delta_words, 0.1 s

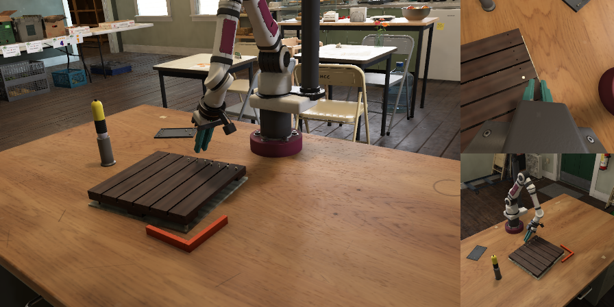R -112 423 1074, -29 86 42, 82 0 57, 12. Camera 506, -3 38 92, 100 7 0

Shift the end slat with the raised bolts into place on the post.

R left 2 up 1 near 3 tipnear 3 cw 9 tipright 1
